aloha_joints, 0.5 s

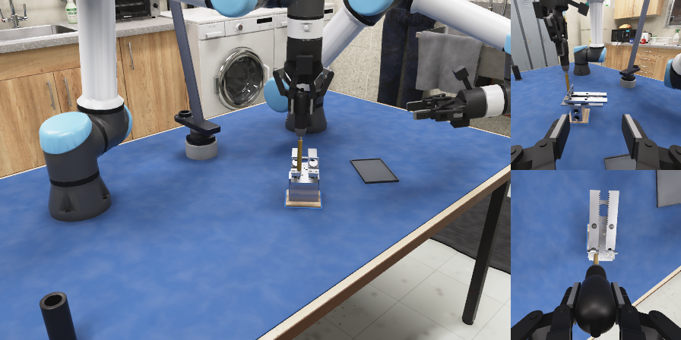R joints 31 7 93 99 87 -104, 439 -19 272, -4 3 -100, 71 71 -1, 35. L joints -13 41 69 29 58 5, 567 268 220, -70 -70 -14, -71 70 0, 60. Camera 1119 -760 592, -68 59 -44, 66 75 -1
[-0.225, 0.710, 1.208, 0.514, 1.015, 0.091, 0.70, 0.548, 0.124, 1.628, 1.729, 1.527, -1.808, 0.41]

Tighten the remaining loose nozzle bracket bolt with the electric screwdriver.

[-0.225, 0.710, 1.208, 0.514, 1.014, 0.091, 0.70, 0.548, 0.125, 1.638, 1.741, 1.527, -1.808, 0.00]
